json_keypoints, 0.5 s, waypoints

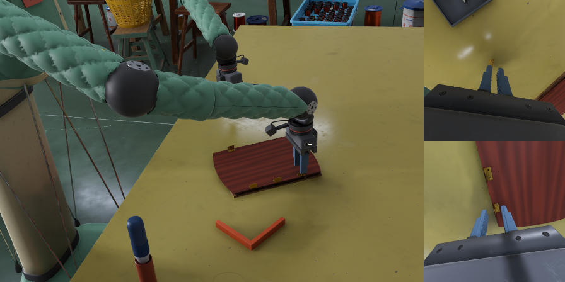R 897 -14 813, 1 -1 -100, -53 85 -1, 30. L 602 342 815, 8 -9 -99, 71 -70 12, 13. Camera 1040 -1171 1655, -28 80 -54, 96 28 -9
{"right": {"points": [896.4, -12.8, 933.4, 910.4, -34.8, 813.7, 883.8, 7.5, 813.2]}, "left": {"points": [592.7, 352.8, 933.7, 613.6, 331.1, 816.4, 590.5, 353.8, 812.6]}}

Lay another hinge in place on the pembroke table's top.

{"right": {"points": [889.0, -17.0, 951.2, 902.8, -38.8, 831.4, 876.1, 3.5, 831.1]}, "left": {"points": [592.1, 352.8, 931.0, 612.9, 331.0, 813.7, 589.9, 353.8, 809.9]}}
